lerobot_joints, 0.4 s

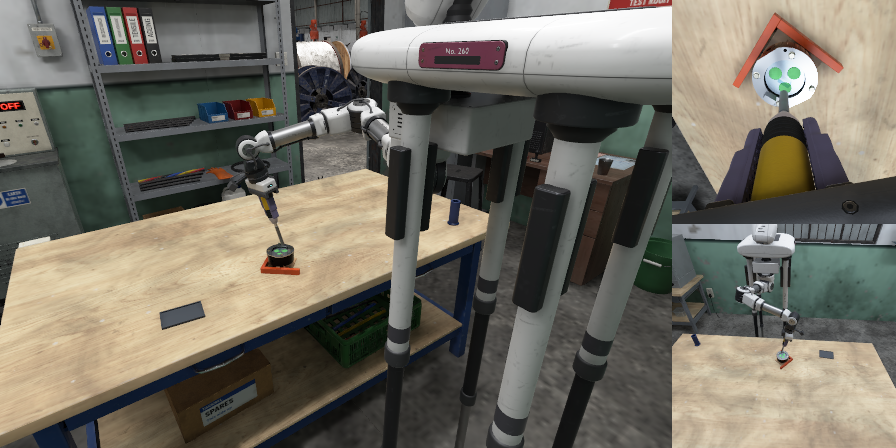R joints 22 103 -101 98 -78 90 -23, 697 180 198, -7 -21 -97, 99 10 -9, 33. Torso joints 690. Base. Camera -361 636 678, 75 -50 -42, -56 -83 -2
{"j1.pos": 22.2, "j2.pos": 103.3, "j3.pos": -101.0, "j4.pos": 98.2, "j5.pos": -77.8, "j6.pos": 90.5, "j7.pos": -23.1, "grip.pos": 30, "t1.pos": 689.7, "forward.pos": 0.0, "left.pos": 0.0, "turn_left.pos": 0.0}

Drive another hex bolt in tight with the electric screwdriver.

{"j1.pos": 27.7, "j2.pos": 101.2, "j3.pos": -97.4, "j4.pos": 102.6, "j5.pos": -80.7, "j6.pos": 81.5, "j7.pos": -22.7, "grip.pos": 0, "t1.pos": 689.8, "forward.pos": 0.0, "left.pos": 0.0, "turn_left.pos": 0.0}
